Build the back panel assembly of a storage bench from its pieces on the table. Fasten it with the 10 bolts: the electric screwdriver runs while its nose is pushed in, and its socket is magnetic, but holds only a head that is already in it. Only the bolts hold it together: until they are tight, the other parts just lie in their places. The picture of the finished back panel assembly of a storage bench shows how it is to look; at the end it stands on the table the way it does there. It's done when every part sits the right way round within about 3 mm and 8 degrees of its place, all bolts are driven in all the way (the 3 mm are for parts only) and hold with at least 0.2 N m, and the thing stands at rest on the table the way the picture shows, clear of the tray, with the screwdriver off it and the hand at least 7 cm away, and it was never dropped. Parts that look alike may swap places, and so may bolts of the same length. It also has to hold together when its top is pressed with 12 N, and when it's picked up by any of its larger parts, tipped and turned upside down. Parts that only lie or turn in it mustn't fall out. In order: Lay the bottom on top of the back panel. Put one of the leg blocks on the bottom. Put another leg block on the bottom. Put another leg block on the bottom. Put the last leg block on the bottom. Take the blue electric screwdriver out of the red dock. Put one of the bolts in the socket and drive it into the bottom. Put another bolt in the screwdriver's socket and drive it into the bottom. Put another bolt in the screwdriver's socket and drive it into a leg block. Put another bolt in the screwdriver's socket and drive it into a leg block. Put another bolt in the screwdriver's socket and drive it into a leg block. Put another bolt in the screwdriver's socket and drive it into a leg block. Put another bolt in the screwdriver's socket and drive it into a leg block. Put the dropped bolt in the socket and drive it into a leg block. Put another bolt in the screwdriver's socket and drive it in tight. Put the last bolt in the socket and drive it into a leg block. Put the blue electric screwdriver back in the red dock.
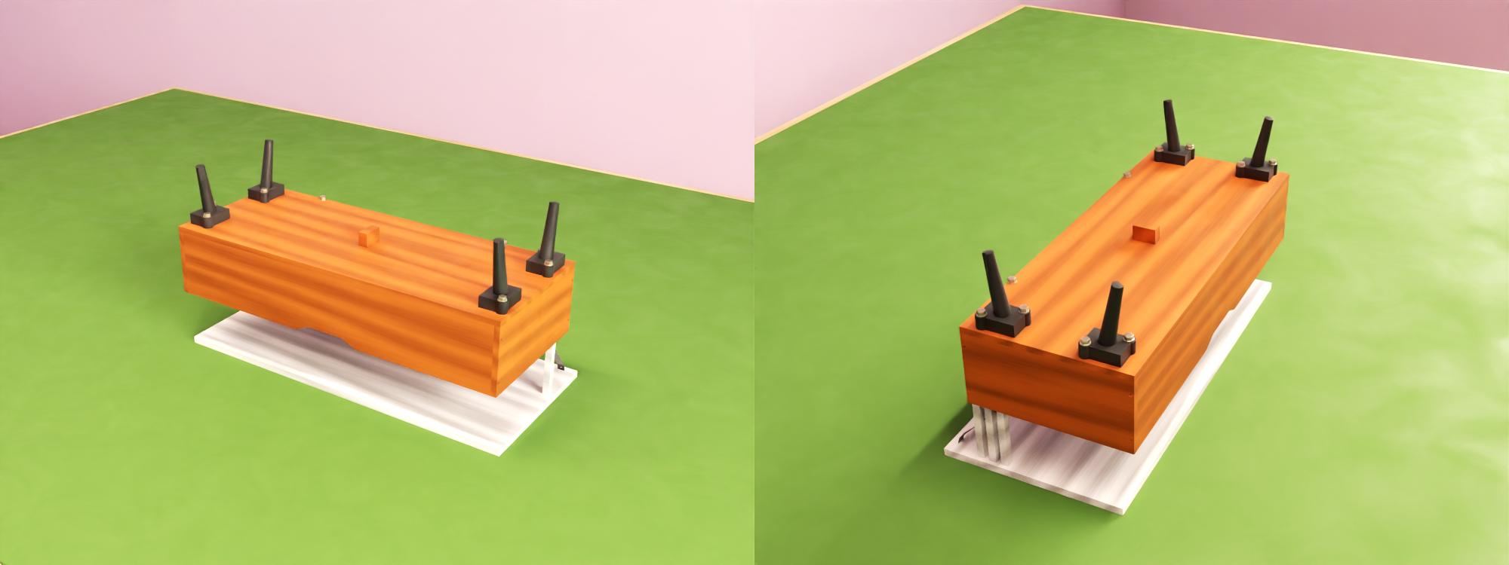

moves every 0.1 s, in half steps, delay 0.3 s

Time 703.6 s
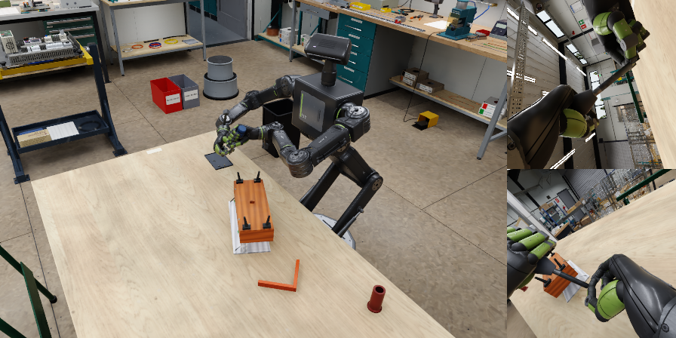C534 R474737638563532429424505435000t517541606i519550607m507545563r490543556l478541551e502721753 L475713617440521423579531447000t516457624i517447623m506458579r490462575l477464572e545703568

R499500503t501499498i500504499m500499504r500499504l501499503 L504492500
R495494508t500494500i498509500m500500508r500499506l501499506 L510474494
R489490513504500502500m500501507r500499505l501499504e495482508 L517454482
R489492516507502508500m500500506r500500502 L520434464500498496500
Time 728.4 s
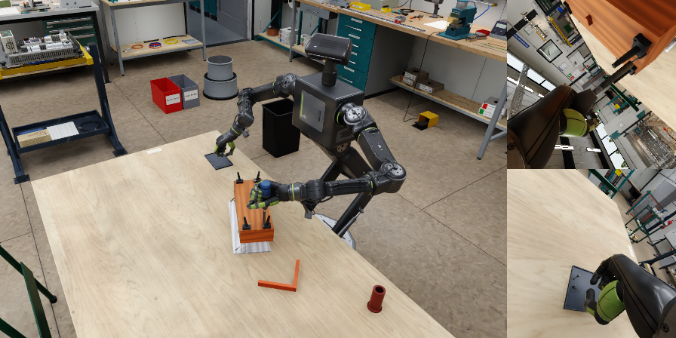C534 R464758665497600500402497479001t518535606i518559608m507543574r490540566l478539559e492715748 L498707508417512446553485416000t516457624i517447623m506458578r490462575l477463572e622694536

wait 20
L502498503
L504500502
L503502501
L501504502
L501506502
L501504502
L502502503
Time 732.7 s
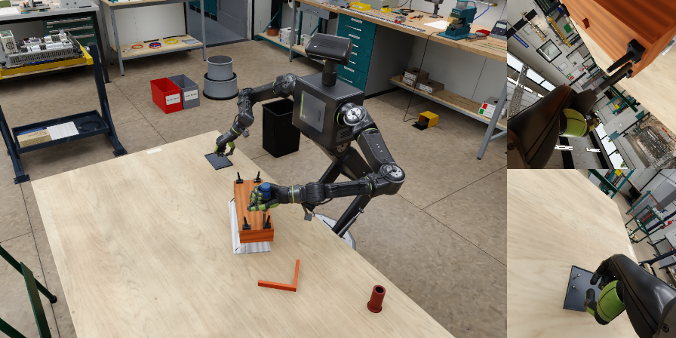C534 R465758665497600500402497479001t518535606i518559608m507543574r490540566l478539559e492715748 L499709508417513445553485416000t516457624i517447623m506458578r490462575l477463572e622697536

hold
L502506503
hold
hold
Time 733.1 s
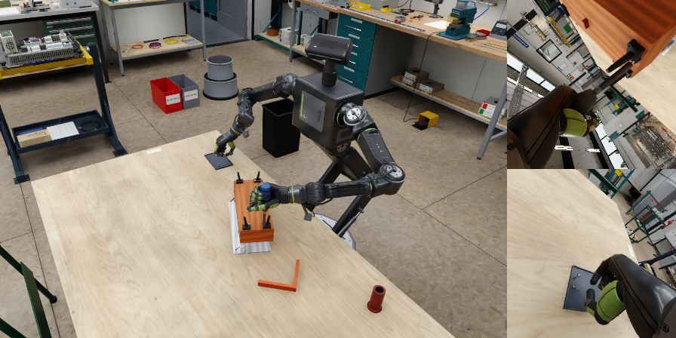C534 R465758665497600500402497479001t518535606i518559608m507543574r490540566l478539559e492715748 L499709508417513445553485416000t516457624i517447623m506458578r490462575l477464572e621697536

hold
L501506502
hold
hold
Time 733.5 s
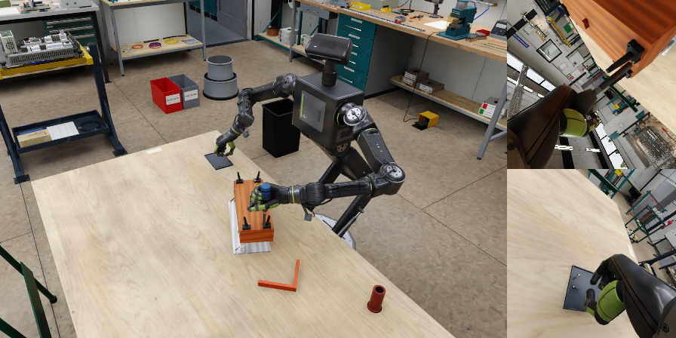C534 R465758665497600500402497479001t518535606i518559608m507543574r490540566l478539559e492715748 L499709508417513445553485416000t516457624i517447623m506458578r490462575l477464572e622697536

hold
L502506503
hold
hold
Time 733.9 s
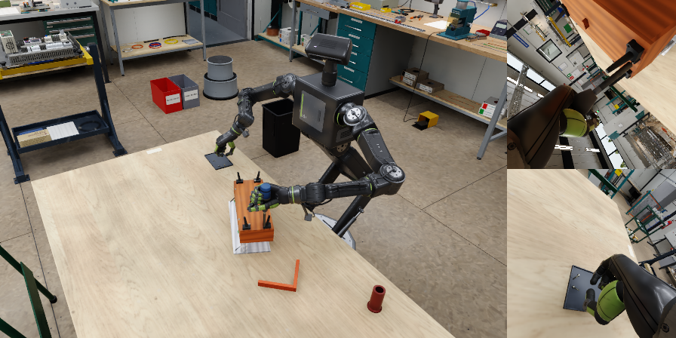C534 R465758665497600500402497479001t518535606i518559608m507543574r490540566l478539559e492715748 L499710508417513445553485416000t516457624i517447623m506458578r490462575l477464572e621697536

hold
L502508503
hold
hold
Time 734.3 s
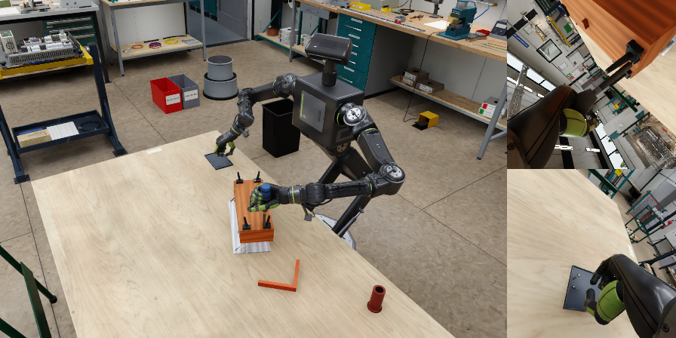C534 R465758665497600500402497479001t518535606i518559608m507543574r490540566l478539559e492715748 L499710508417513445553485416000t516457624i517447623m506458578r490462575l477464572e622697536

L500506504
hold
hold
L501506502
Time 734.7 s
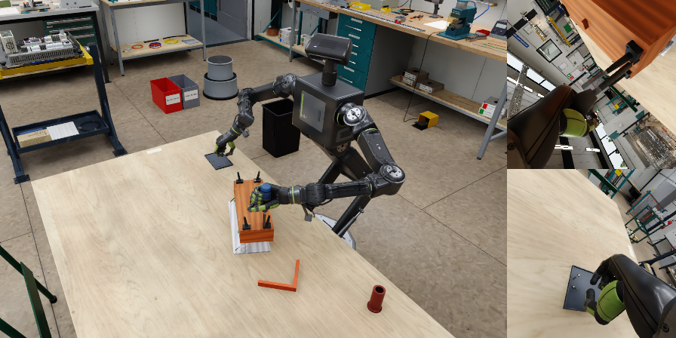C534 R465758665497600500402497479001t518535606i518559608m507543574r490540566l478539559e492715748 L499710508417513445553485416000t516457624i517447623m506458578r490462575l477464572e622698536

hold
hold
hold
hold
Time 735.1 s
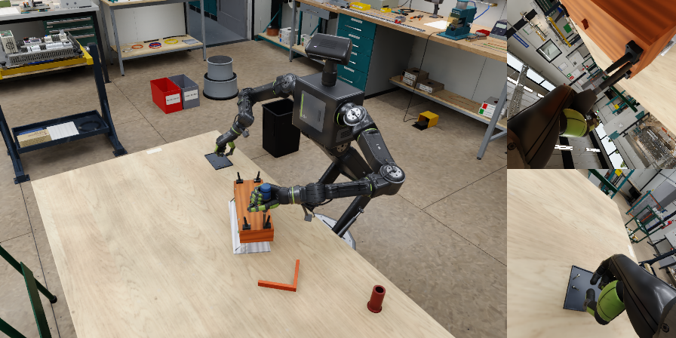C534 R465758665497600500402497479001t518535606i518559608m507543574r490540566l478539559e492715748 L499710508417513445553485416000t516457624i517447623m506458578r490462575l477464572e621698536

hold
hold
hold
L502506503
